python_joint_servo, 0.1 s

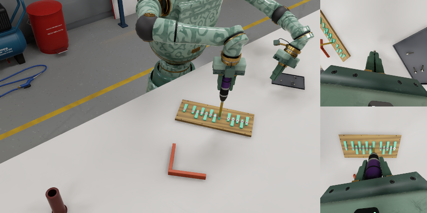R joints 121 42 -105 91 136 -105 122, 563 -233 939, -1 1 -100, 66 75 0, 33. L joints 70 32 -54 87 115 -100 59, 562 103 826, -5 -52 -85, 27 81 -51, 2. Torso joints 214. Base. Camera 1151 -998 1704, -58 45 -68, 61 79 1
right.servo_j([2.109, 0.727, -1.824, 1.594, 2.374, -1.829, 2.130])
right.gripper.move(0.033)
left.servo_j([1.224, 0.554, -0.941, 1.524, 2.015, -1.748, 1.028])
left.gripper.move(0.002)
torso.move(0.214)
base.move(0.000, 0.000, 0.000)

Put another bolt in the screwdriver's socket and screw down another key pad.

right.servo_j([2.098, 0.727, -1.824, 1.591, 2.366, -1.820, 2.125])
right.gripper.move(0.023)
left.servo_j([1.187, 0.545, -0.920, 1.519, 2.045, -1.650, 1.211])
left.gripper.move(0.000)
